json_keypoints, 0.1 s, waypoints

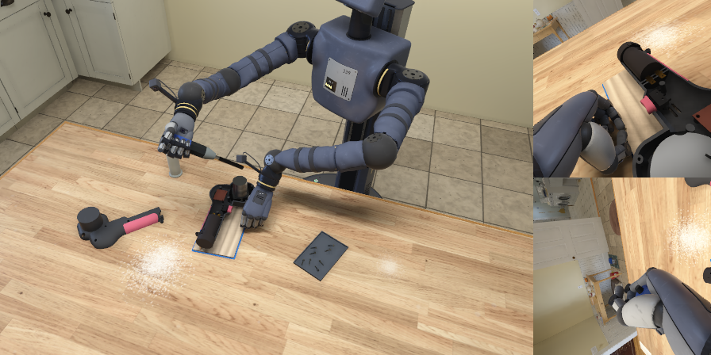R 794 24 367, 44 84 31, 66 -7 -74, 0, tips 36 65 102, 20 38 69, 6 37 69, -9 33 68, -22 30 67. L 626 83 1, 14 -19 -97, -88 -47 -4, 0, tips 17 -38 106, 19 -53 108, 6 -43 74, -10 -40 66, -21 -39 60. Base. Camera 1151 725 1016, -49 -52 -70, -73 69 0
{"right": {"points": [741.7, -76.8, 330.0, 787.8, 25.2, 374.4, 801.1, 23.7, 359.5], "thumb": [36.4, 65.0, 101.8], "index": [20.1, 38.4, 68.6], "middle": [5.5, 36.9, 69.0], "ring": [-9.3, 32.8, 67.7], "little": [-21.9, 30.2, 66.7]}, "left": {"points": [609.0, 104.9, 117.3, 617.0, 77.9, 0.2, 634.6, 87.3, 0.9], "thumb": [17.4, -38.5, 106.1], "index": [18.9, -53.3, 107.7], "middle": [5.9, -43.3, 73.5], "ring": [-10.1, -40.1, 65.8], "little": [-21.0, -38.7, 59.6]}, "base": [0.0, 0.0, 0.000]}

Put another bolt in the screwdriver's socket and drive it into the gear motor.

{"right": {"points": [740.1, -76.6, 332.1, 787.1, 25.6, 375.1, 800.2, 23.9, 360.1], "thumb": [33.6, 74.0, 96.6], "index": [20.4, 45.5, 52.6], "middle": [5.4, 44.1, 52.1], "ring": [-9.2, 40.1, 47.0], "little": [-21.7, 38.3, 44.7]}, "left": {"points": [608.8, 103.0, 115.5, 615.6, 76.7, -1.8, 633.2, 86.3, -1.2], "thumb": [17.4, -40.9, 106.1], "index": [19.7, -51.1, 107.8], "middle": [5.8, -43.5, 73.9], "ring": [-10.1, -40.1, 65.7], "little": [-20.7, -38.6, 59.6]}, "base": [-0.2, 0.0, 0.000]}
